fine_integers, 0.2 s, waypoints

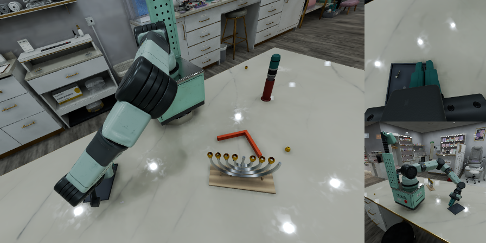R 139 -387 803, -70 24 -68, 33 95 0, 6. Camera 637 -253 1330, -67 29 -68, 51 84 -15
13941,-38653,80277,-3839,-22875,-1689,617

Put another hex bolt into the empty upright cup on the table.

17045,-34862,81866,-2455,-24089,-884,357
